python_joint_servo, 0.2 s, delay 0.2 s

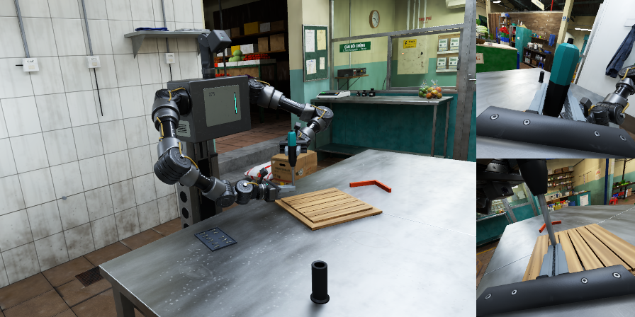R joints 59 33 -116 98 33 2 -121, 517 -8 95, 42 90 -10, 91 -42 0, 2. L joints 62 36 -103 119 30 -21 -126, 525 -5 245, 58 -82 0, -82 -58 0, 32. Torso joints 730. Base. Camera 1369 -1083 588, -71 66 -25, 69 72 -7
right.servo_j([1.028, 0.574, -2.017, 1.702, 0.569, 0.032, -2.119])
right.gripper.move(0.002)
left.servo_j([1.088, 0.630, -1.790, 2.075, 0.525, -0.373, -2.203])
left.gripper.move(0.032)
torso.move(0.730)
base.move(0.000, 0.000, 0.000)

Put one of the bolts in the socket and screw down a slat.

right.servo_j([1.026, 0.573, -2.016, 1.701, 0.570, 0.033, -2.118])
right.gripper.move(0.010)
left.servo_j([1.086, 0.630, -1.789, 2.074, 0.529, -0.370, -2.205])
left.gripper.move(0.000)
